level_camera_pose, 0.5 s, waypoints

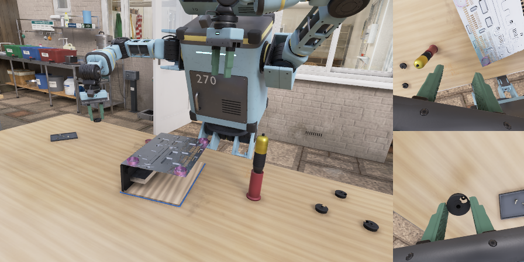R -447 369 1118, 5 100 3, -87 6 -49, 36. L 78 89 754, 0 100 -1, -55 1 84, 48. Base. Camera 480, 2 35 94, 100 -5 0
R388592530505600503413506451036 L519522439500600499445501584048 B500500500

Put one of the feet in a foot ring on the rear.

R412582492510599506454510412026 L519522439500600500445500584048
